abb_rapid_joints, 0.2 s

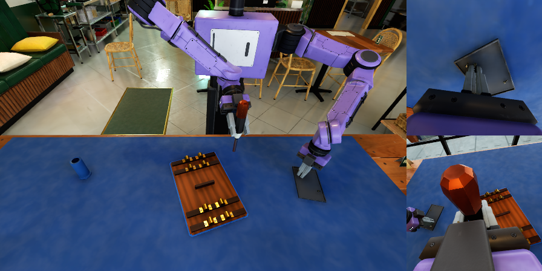R joints 123 13 54 121 18 72 -81, 515 30 231, 82 22 -53, 26 -97 0, 35. L joints 76 64 79 99 61 71 152, 497 314 17, 9 -9 -99, 71 71 0, 4. Torso joints 745. Base. Camera 989 -58 634, -74 -5 -68, -9 100 2
T_ROB_R: MoveAbsJ [122.5,12.6,53.7,120.6,18.0,71.8,-81.2], vmax, fine, tool0;
T_ROB_R: g_MoveTo 35.1;
T_ROB_L: MoveAbsJ [75.6,64.4,79.0,98.8,60.7,71.1,152.3], vmax, fine, tool0;
T_ROB_L: g_MoveTo 4.0;
Set_torso [745.3];
Set_base [0.0,0.0,0.0];

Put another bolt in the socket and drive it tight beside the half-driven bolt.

T_ROB_R: MoveAbsJ [122.6,12.6,53.8,120.8,18.0,71.9,-81.3], vmax, fine, tool0;
T_ROB_R: g_MoveTo 26.1;
T_ROB_L: MoveAbsJ [75.6,64.8,79.0,99.1,60.7,71.1,152.2], vmax, fine, tool0;
T_ROB_L: g_MoveTo 7.0;
